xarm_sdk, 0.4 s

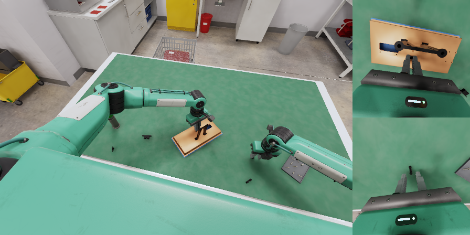R 479 -320 43, 0 1 -100, 8 -100 -1, 26. L 568 -1 55, -14 -15 -98, -71 70 -1, 8. Base. Camera 126 15 770, 56 14 -82, 23 -97 0
right.set_servo_cartesian([479.4, -319.8, 43.2, -179.7, -0.1, 4.5])
right.set_gripper_position(204)
left.set_servo_cartesian([567.7, -1.1, 55.3, -179.6, -11.7, -134.9])
left.set_gripper_position(58)
base.move(0.0, 0.0, 0.0)

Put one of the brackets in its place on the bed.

right.set_servo_cartesian([479.6, -319.8, 43.1, -179.7, -0.2, 4.5])
left.set_servo_cartesian([568.0, 2.3, 50.9, -179.6, -11.7, -134.9])
left.set_gripper_position(0)
